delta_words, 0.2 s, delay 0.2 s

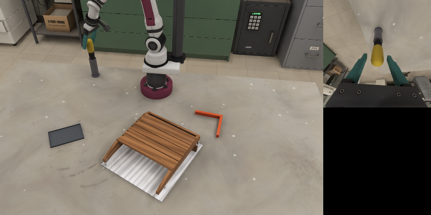R -381 793 1318, -31 94 16, -46 0 -89, 60. Camera 997, 0 69 72, 100 0 0

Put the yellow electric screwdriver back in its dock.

R left 1 up 72 tipaway 0
